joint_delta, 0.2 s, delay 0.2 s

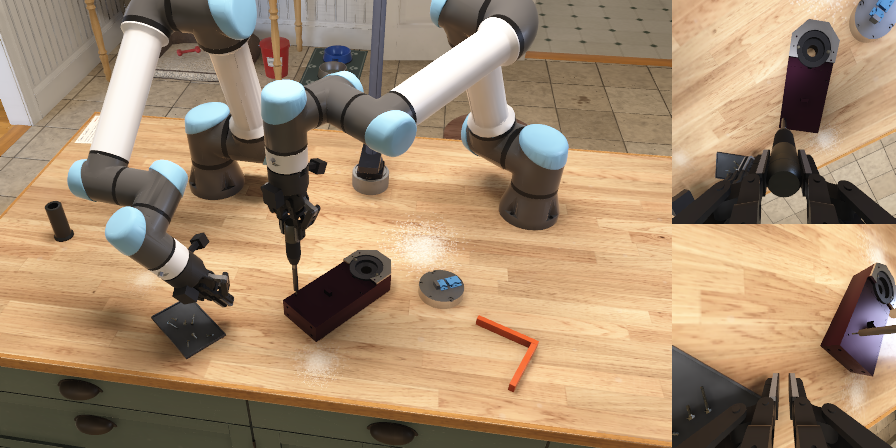R joints -7 20 109 108 66 -12, 545 -248 74, -28 44 -85, 7 90 44, 10. L joints 39 25 76 100 90 9, 488 -102 239, -1 0 -100, 50 87 0, 30. Camera 1408 142 1025, -76 -13 -64, -16 99 -1

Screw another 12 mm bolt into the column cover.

R518498581854628395500 L501499500499500502470
